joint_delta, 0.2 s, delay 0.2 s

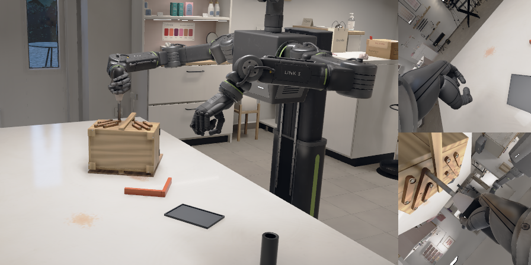R joints 58 67 -62 91 -29 55 7, 557 -233 284, 78 59 -21, -62 76 -17, 0, tips 13 40 101, 17 47 104, 5 27 96, -11 39 103, -24 40 91. L joints 83 81 -79 106 80 -58 18, 519 383 272, 0 0 -100, -98 17 0, 4, tips 14 -28 90, 15 -51 92, 5 -37 62, -8 -34 56, -18 -33 50. Torso joints 731. Base. Camera 1152 1484 622, -47 -84 -26, -88 48 4

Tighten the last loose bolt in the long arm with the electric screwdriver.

R497499500498501500494500t500517492i499487494m500499500l500499499 L500499500500500499500499t500500500i500500500m500501500r500500500l501501500 B500500500
